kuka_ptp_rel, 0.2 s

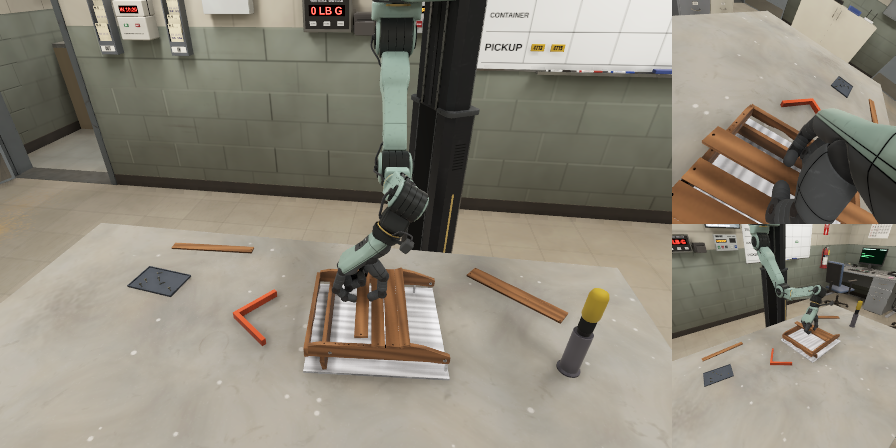R joints -67 34 75 -30 -101 87, 416 553 106, -7 19 -98, 90 -42 -14, 12, tips 22 34 129, 23 77 131, 8 54 75, -14 52 67. Torso joints 633. Base. Camera 716 1216 768, -29 -80 -53, -94 34 -1

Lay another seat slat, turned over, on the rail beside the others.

PTP_REL {A1 -0.06, A2 -0.10, A3 -0.12, A4 0.01, A5 0.16, A6 0.15}
GRIP(0.0)
